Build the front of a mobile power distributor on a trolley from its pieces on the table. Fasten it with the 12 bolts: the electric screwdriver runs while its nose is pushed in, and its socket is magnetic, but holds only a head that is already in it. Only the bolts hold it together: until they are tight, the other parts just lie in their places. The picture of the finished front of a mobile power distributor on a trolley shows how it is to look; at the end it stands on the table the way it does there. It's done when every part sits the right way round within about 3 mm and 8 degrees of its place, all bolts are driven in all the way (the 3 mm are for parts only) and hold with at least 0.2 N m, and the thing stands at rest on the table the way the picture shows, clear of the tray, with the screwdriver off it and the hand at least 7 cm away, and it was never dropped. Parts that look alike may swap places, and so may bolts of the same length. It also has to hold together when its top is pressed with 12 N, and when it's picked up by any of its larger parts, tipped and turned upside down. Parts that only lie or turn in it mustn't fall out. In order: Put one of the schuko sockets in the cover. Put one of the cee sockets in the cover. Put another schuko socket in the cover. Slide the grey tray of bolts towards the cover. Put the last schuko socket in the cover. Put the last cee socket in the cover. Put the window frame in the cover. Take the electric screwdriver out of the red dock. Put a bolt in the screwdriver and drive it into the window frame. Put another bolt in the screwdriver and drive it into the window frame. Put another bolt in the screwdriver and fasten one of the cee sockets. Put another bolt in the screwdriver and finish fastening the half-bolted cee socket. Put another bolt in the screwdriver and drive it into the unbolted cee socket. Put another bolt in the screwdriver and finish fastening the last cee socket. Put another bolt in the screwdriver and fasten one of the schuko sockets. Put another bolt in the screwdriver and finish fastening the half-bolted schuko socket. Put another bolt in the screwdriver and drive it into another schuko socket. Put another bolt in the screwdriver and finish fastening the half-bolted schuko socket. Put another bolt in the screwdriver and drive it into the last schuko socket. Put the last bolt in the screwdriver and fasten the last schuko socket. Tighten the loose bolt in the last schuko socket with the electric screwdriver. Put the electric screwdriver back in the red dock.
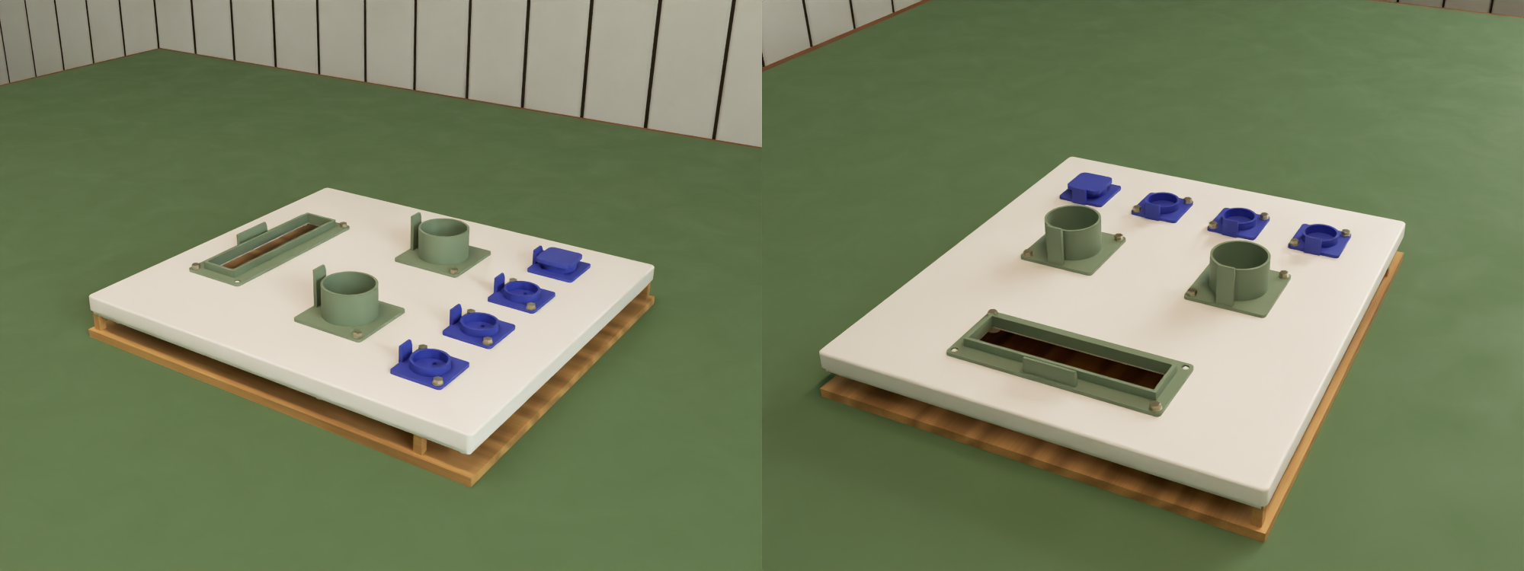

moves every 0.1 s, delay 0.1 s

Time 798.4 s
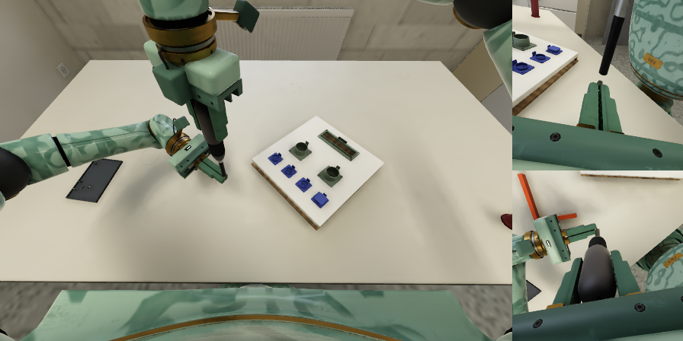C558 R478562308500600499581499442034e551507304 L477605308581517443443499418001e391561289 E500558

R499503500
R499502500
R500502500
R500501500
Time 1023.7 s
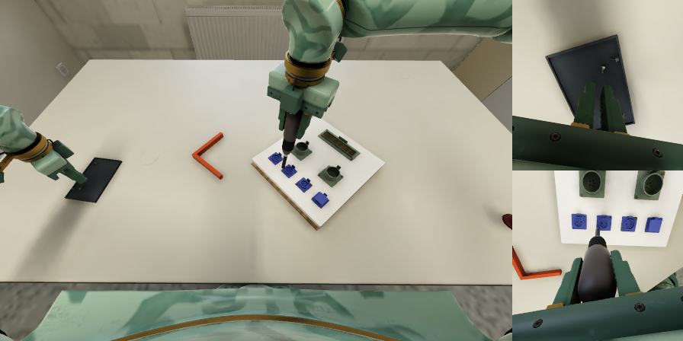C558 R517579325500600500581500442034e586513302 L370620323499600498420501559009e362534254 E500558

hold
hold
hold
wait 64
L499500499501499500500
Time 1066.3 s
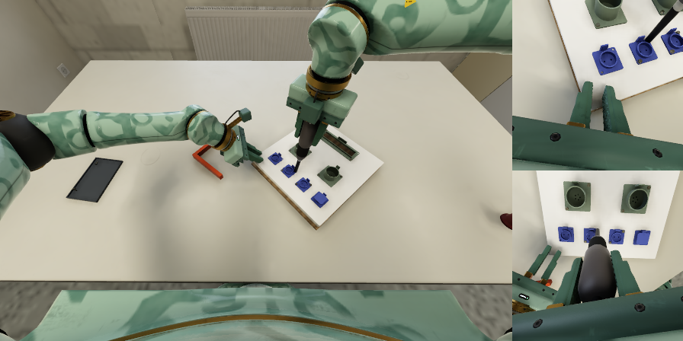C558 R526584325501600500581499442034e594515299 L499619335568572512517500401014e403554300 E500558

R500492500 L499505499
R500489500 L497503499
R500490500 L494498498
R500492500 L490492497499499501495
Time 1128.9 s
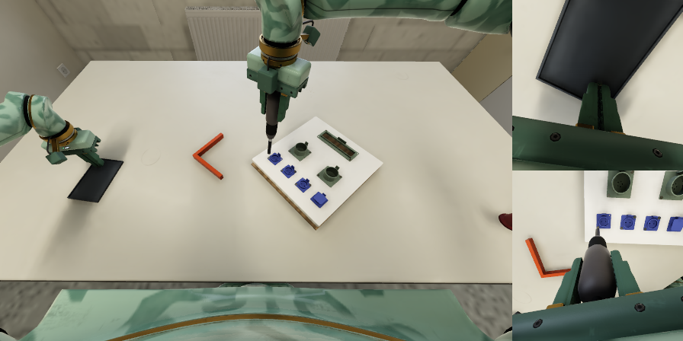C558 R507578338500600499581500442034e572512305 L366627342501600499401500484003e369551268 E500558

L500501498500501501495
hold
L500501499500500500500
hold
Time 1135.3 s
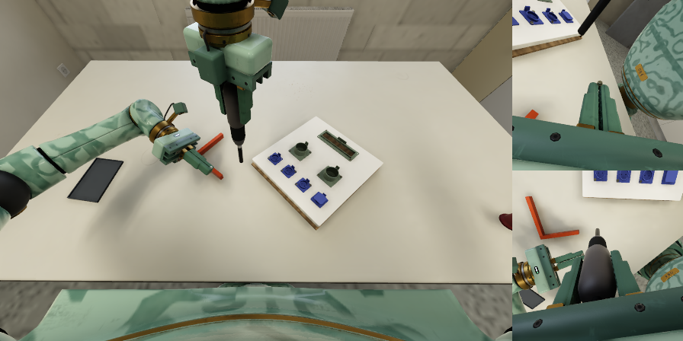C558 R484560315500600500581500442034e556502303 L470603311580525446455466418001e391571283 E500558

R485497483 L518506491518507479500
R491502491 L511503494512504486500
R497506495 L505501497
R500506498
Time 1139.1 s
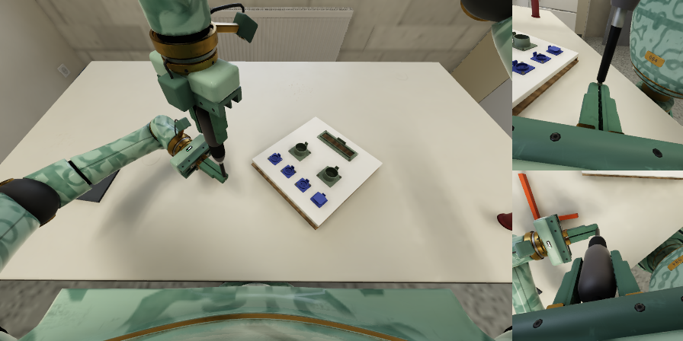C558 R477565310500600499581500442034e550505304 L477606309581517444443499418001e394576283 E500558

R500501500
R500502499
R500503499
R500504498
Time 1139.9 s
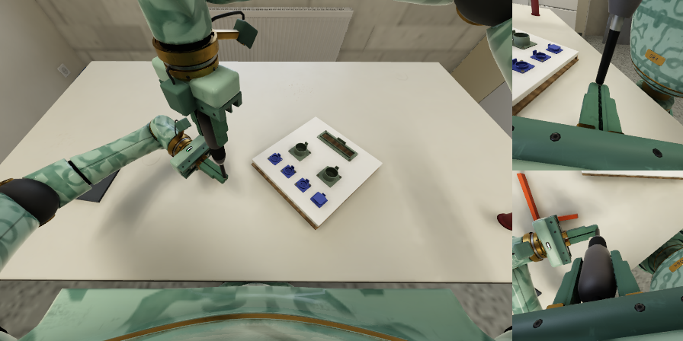C558 R477567310500600499581500442034e551506304 L477607309581517444443499418001e394576283 E500558

R500502500 L500497500500500499500
hold
hold
R500499499 L501498499
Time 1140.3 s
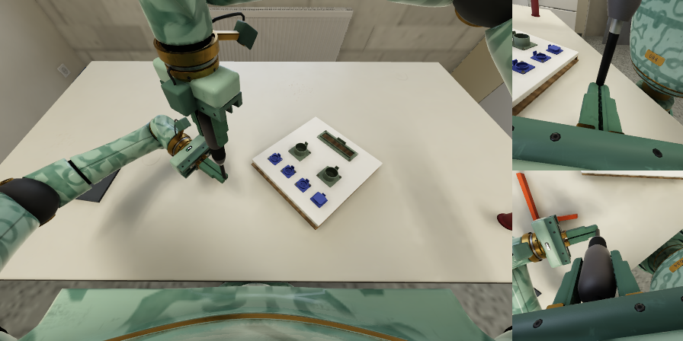C558 R477567310500600499581499442034e550506304 L477607309581517443443499418002e394576283 E500558

R500497498
hold
hold
hold
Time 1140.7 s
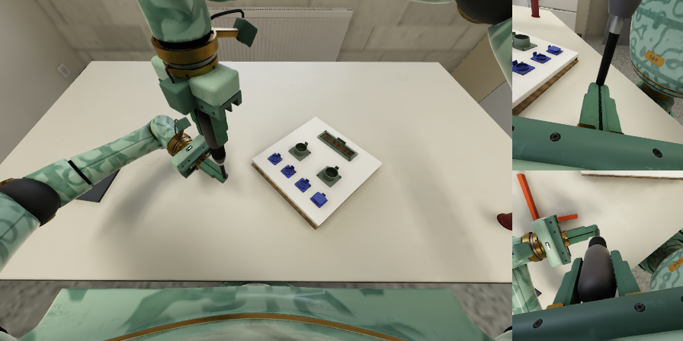C558 R477566310500600500581499442034e550505304 L477606309581517443443500418001e394576283 E500558

hold
hold
hold
hold
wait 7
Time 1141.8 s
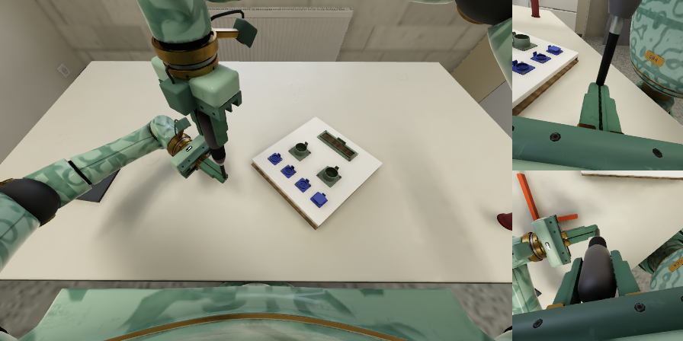C558 R477566310500600500581500442034e550505304 L477606309581517444443500418001e394576282 E500558

hold
hold
L500499499500500500521
hold
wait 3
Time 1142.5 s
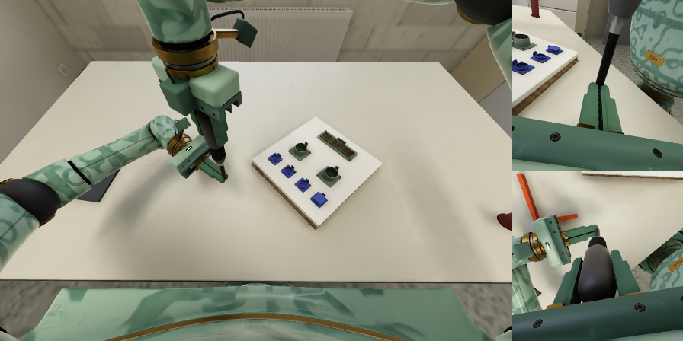C558 R477566310500600499581500442034e550505304 L477606309581517444443500418001e394576282 E500558

hold
hold
hold
hold
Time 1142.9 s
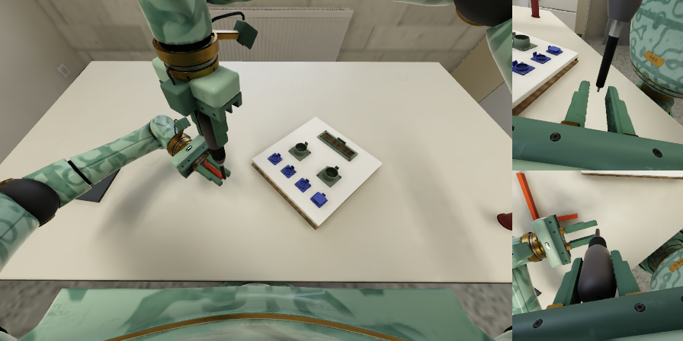C558 R477566310500600499581500442034e550505304 L477606309581517444443500418022e394576282 E500558

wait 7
R500498499
hold
hold
hold
hold
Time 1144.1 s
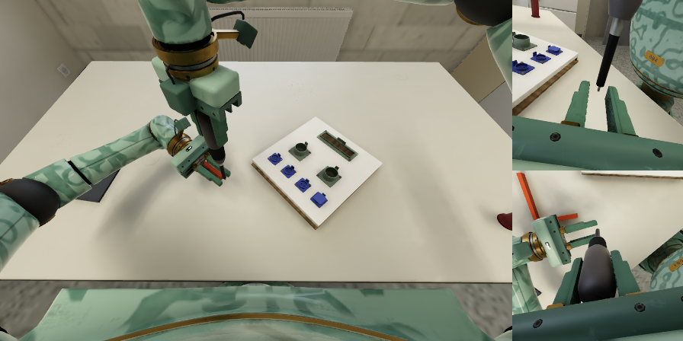C558 R477566310500600499581500442034e550505304 L477606309581517444443500418022e394576282 E500558

hold
hold
hold
hold
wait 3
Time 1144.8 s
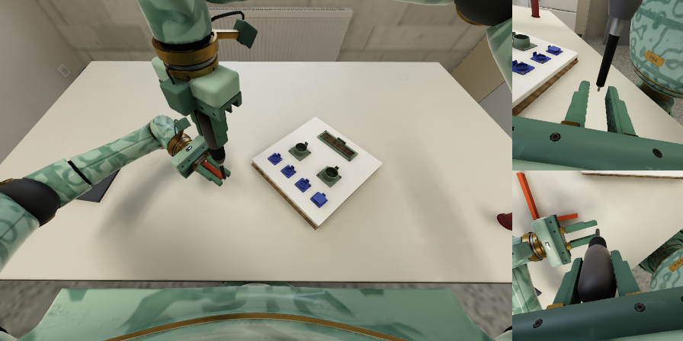C558 R477566310500600499581500442034e550505304 L477606309581517444443500418022e394576282 E500558

hold
hold
hold
hold
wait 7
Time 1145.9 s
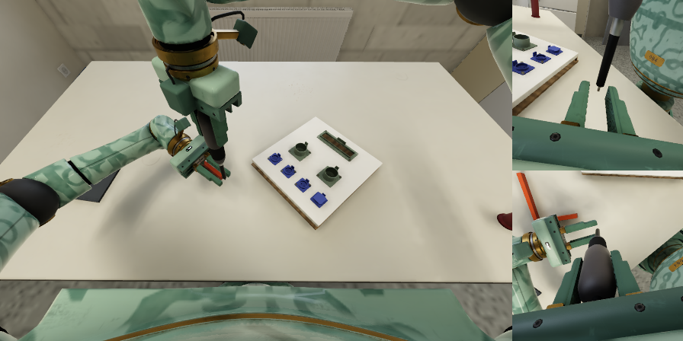C558 R477566310500600499581500442034e550505304 L477606309581517444443500418022e394576282 E500558

hold
hold
hold
hold
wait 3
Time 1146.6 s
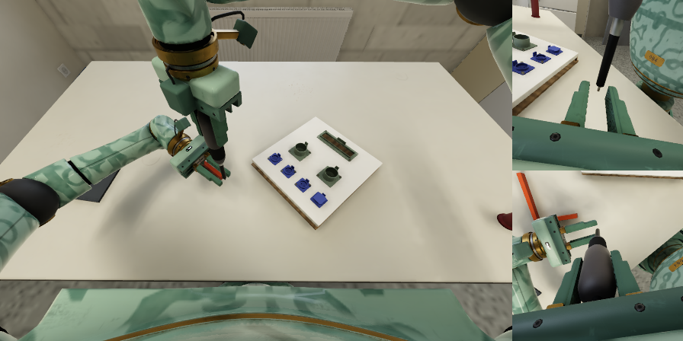C558 R477566310500600499581500442034e550505304 L477606309581517444443500418022e394576282 E500558

hold
hold
hold
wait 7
R500497500
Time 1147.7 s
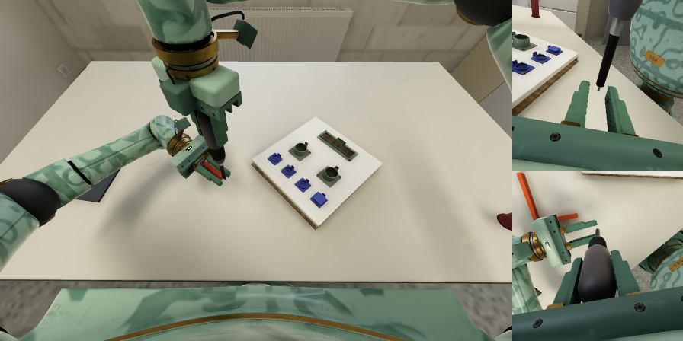C558 R477566310500600499581500442034e550505304 L477606309581517444443500418022e394576282 E500558

R500494500
R501491500
R503489501
R508490505
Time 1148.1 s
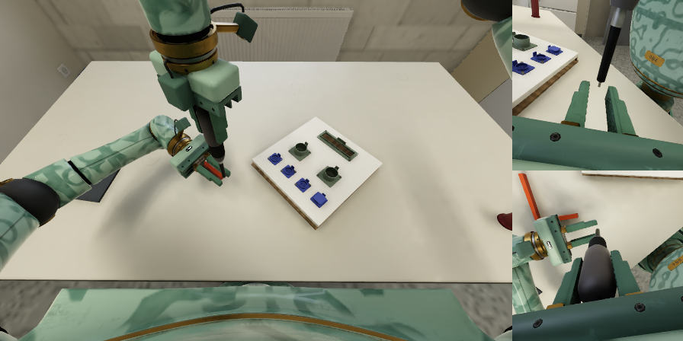C558 R478563310500600499581500442034e551504303 L477606309581517444443500418022e394576282 E500558

R516494511
R525498517 L500499501
R533501522 L498499504500499501500
R539504526 L501500505501497504493
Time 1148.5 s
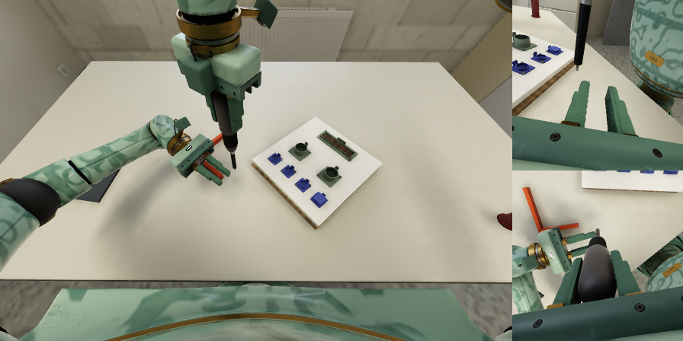C558 R488563317500600499581500442034e560503304 L477606309581517444443499418022e394575283 E500558

R542504528 L510501505502494508500
R542506528 L522503504503489511500
R540510528 L534504503504484515500
R536516525 L543504501504480517500
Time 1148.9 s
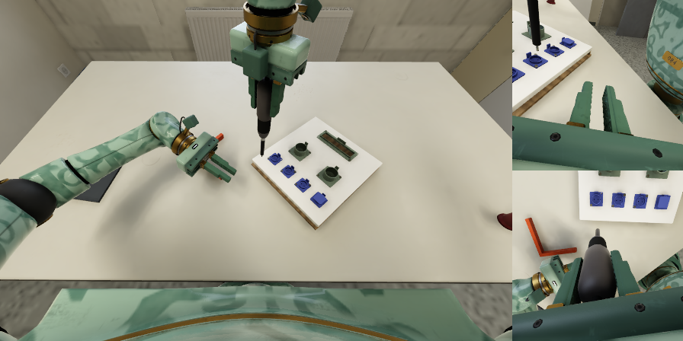C558 R505566330500600499581500442034e574506303 L485608311584533457457494410015e393576282 E500558

R530521521500500499500 L548504501504477516500
R523523516 L549506501505476513500
R516523510 L548509501505475511500
R509520505 L543511501505476508500
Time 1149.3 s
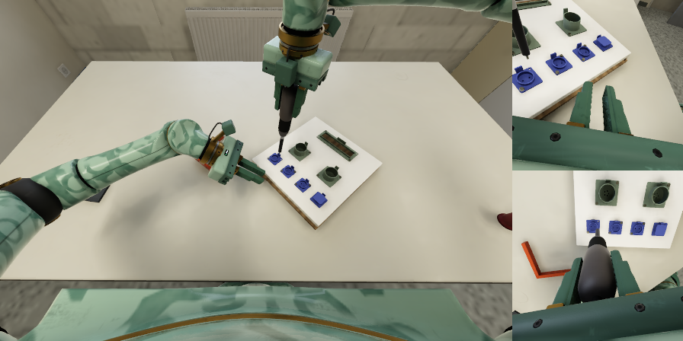C558 R516577337500600499581499442034e580512303 L505611312584553489491495401015e398577284 E500558

R504515501 L537514501504479505500
R500509500 L527516501503484503500
L518517500503490502500
L509516500502494501500
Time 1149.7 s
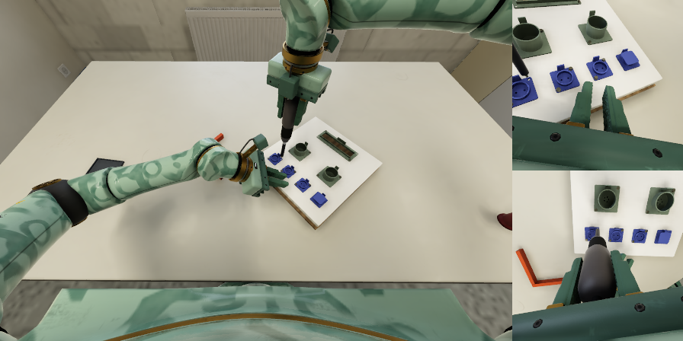C558 R517582338501600499581499442034e581514304 L518617312581557511514499401015e407583285 E500558

R500498499 L503514499
L501510499
L500506499
L500503500
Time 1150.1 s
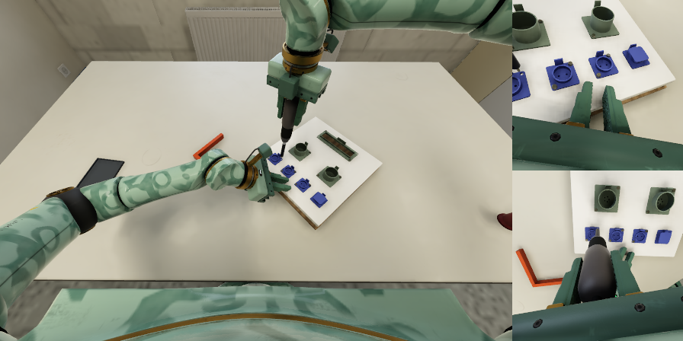C558 R517582338501600499581499442034e581514304 L519621312581557514516500401015e408586283 E500558

hold
hold
hold
hold
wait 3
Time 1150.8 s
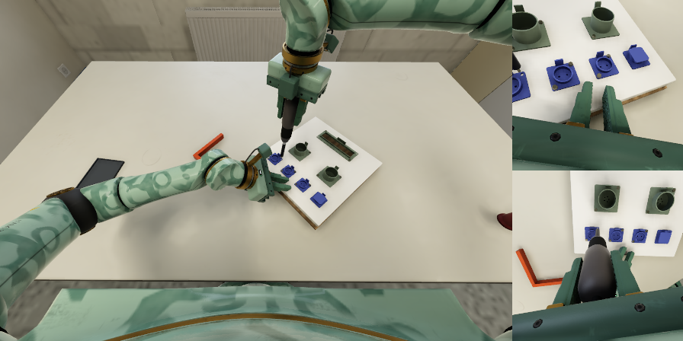C558 R517582338501600499581499442034e581514304 L519621312581556514516500401015e408586283 E500558

hold
hold
hold
hold
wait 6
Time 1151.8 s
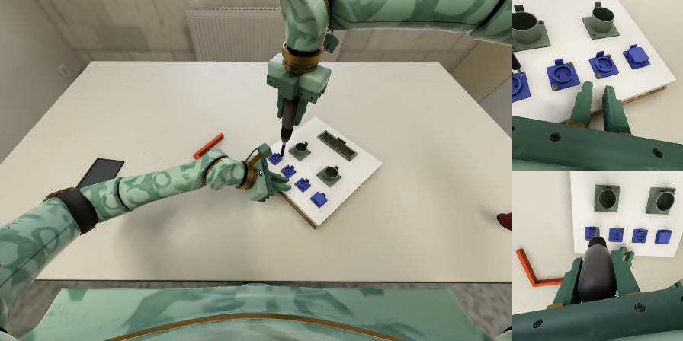C558 R517582338500600499581499442034e581514304 L519621312581556514516500401015e408586283 E500558

hold
hold
hold
hold
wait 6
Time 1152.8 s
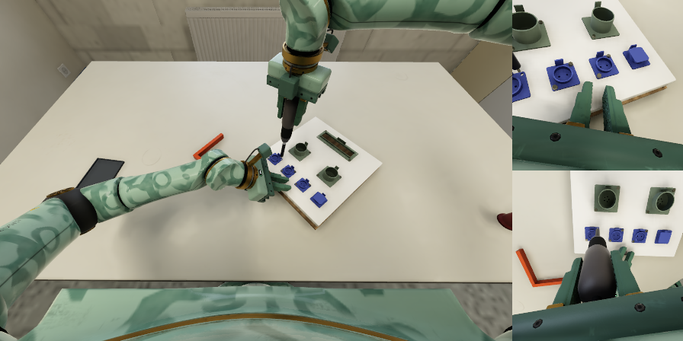C558 R517582338501600499581499442034e581514304 L519621312581556514516500401015e408586283 E500558

hold
hold
hold
hold
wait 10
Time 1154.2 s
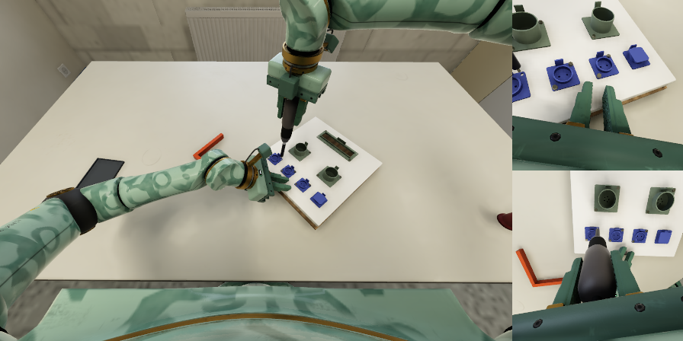C558 R517582338501600499581499442034e581514304 L519621312581556514516500401015e408586283 E500558

hold
hold
hold
hold
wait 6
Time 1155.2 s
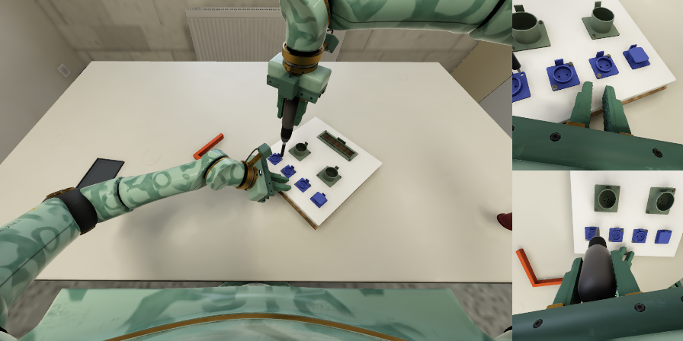C558 R517582338501600499581499442034e581514304 L519621312581556514516500401015e408586283 E500558

hold
R500499499
R500500499
R500502499
R501502500
R501502500
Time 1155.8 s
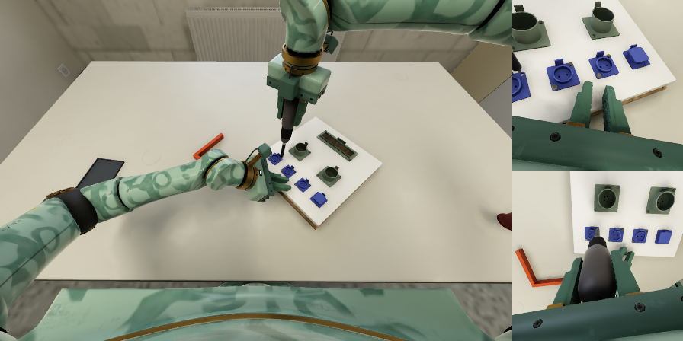C558 R517582338500600499581499442034e581515304 L519621312581556514516500401015e408586283 E500558

hold
hold
hold
hold
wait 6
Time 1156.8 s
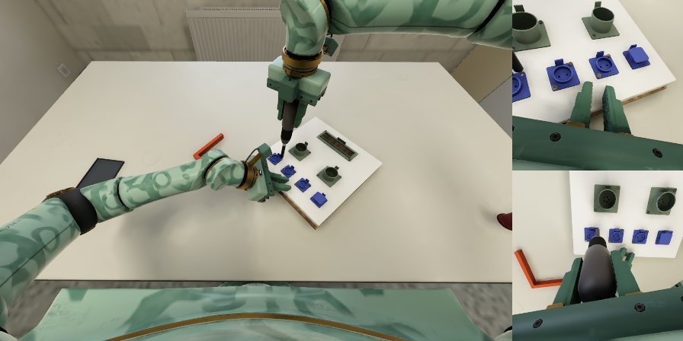C558 R517583338500600499581499442034e581515304 L519621312581556514516500401015e408586283 E500558

hold
hold
R500499499
hold
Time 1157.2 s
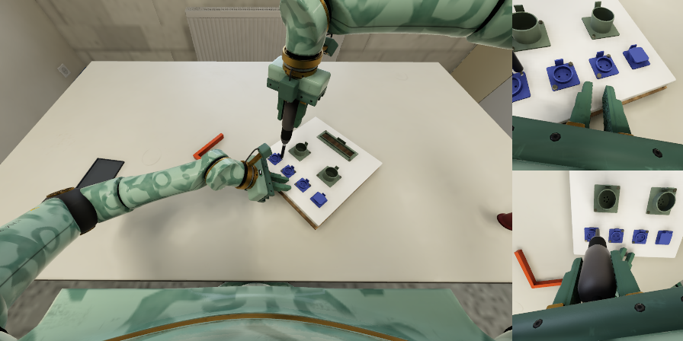C558 R517583337500600499581499442034e581515304 L519621312581556514516500401015e408586283 E500558

R500500500
hold
R500500500
R500500499501500500500
hold
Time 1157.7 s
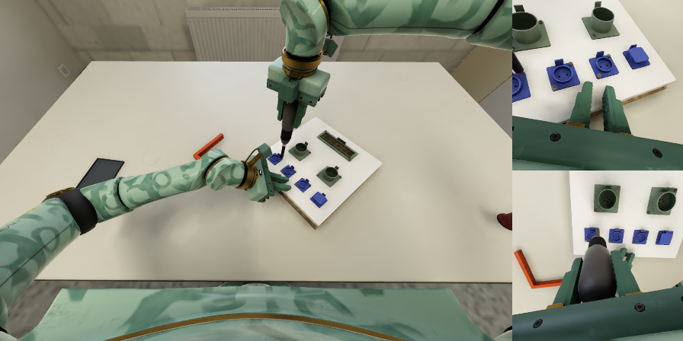C558 R517584338500600499581499442034e581516304 L519621312581556514516500401015e408586283 E500558

hold
R500499500
hold
hold
R500499499
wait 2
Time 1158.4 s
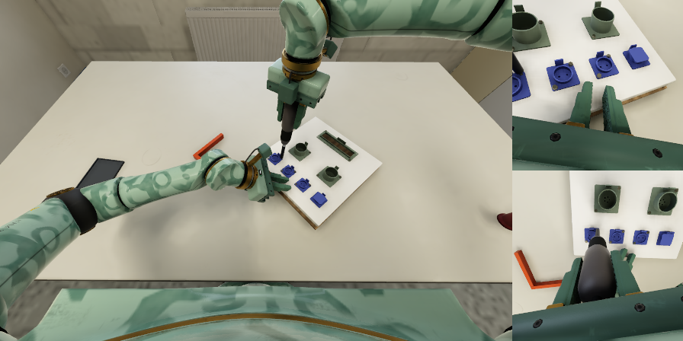C558 R517584338500600500581500442034e581516304 L519621312581556514516500401015e408586283 E500558

hold
hold
hold
R500498499
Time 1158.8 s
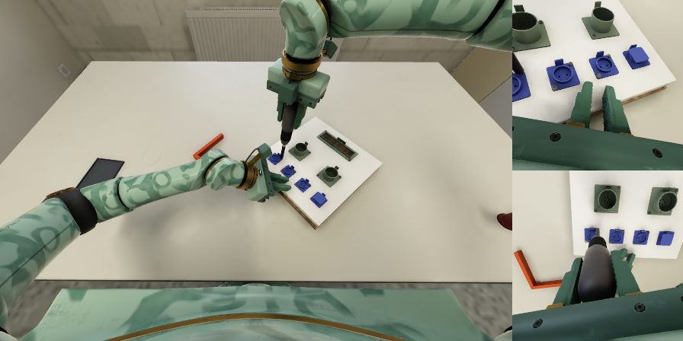C558 R517584338500600500581500442034e581516304 L519621312581556514516500401015e408586283 E500558

hold
R500499499
R500499499
hold
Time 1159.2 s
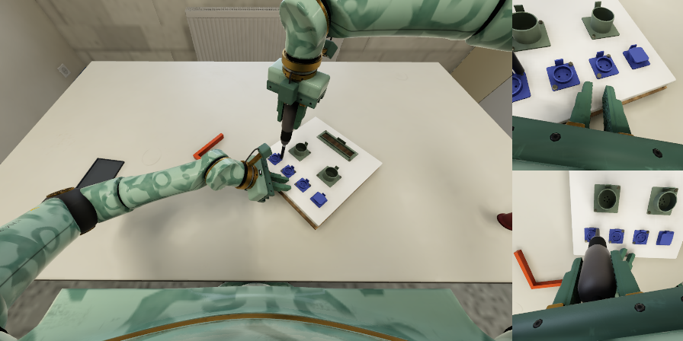C558 R517584337500600500581500442034e581516304 L519621312581556514516500401015e408586283 E500558

hold
R500500500
R500501500
R500502499
R500502499
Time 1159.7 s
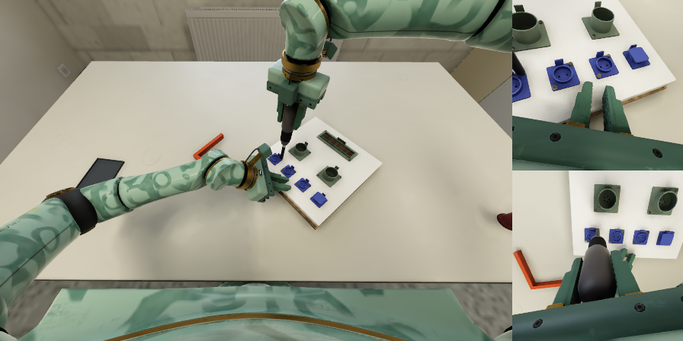C558 R517585337500600500581500442034e581516304 L519621312581556514516500401015e408586283 E500558

R500503500
R500505501
R500505500
R500504499
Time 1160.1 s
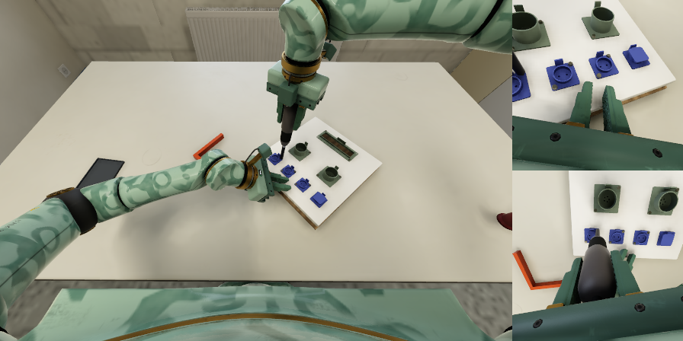C558 R517585338501600500581499442034e581516304 L519621312581556514516500401015e408586283 E500558

hold
hold
R501504499
hold
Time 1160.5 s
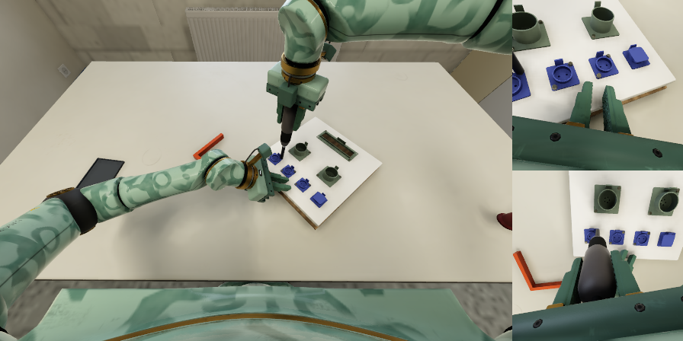C558 R517585338501600501581500442034e581516304 L519621312581556514516500401015e408586283 E500558

hold
R500503500
hold
R500503499
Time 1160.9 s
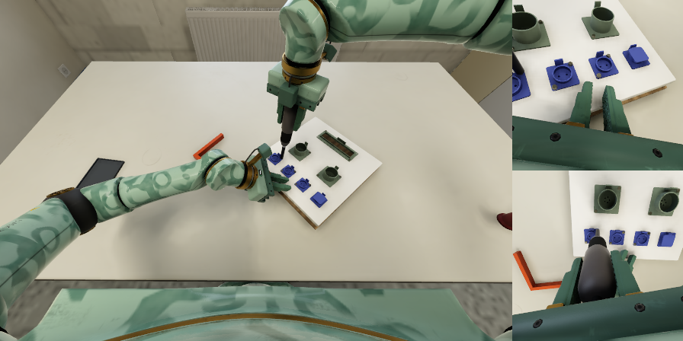C558 R517585338501600501581500442034e581516304 L519621312581556514516500401015e408586283 E500558

hold
R500502499
R500501499
R500500499
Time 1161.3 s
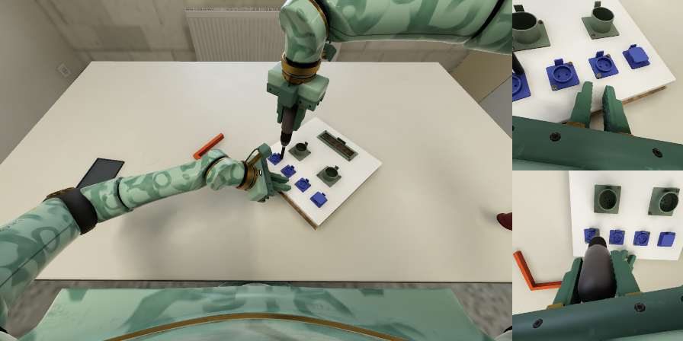C558 R517585337501600501581500442033e582516304 L519621312581556514516500401015e408586283 E500558

R500501499
hold
hold
hold
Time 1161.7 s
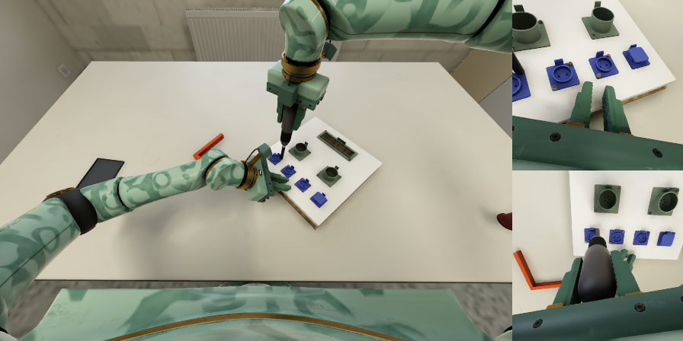C558 R517585337501600501581500442034e581516304 L519621312581556514516500401015e408586283 E500558

hold
hold
hold
R500501500
